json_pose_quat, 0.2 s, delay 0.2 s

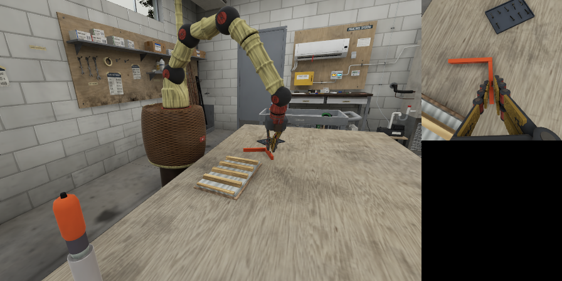R 599 -6 812, -15 33 -93, 92 40 0, 12. Base. Camera 716 -966 1141, -41 86 -29, 91 42 -3
{"arm": {"position": [0.599, -0.006, 0.812], "rotation": [0.153, -0.538, -0.823, -0.099], "gripper": 0.012}, "base": [0.000, 0.000, 0.000]}

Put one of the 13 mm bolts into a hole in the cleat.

{"arm": {"position": [0.604, -0.013, 0.809], "rotation": [0.352, -0.495, -0.760, -0.232]}}
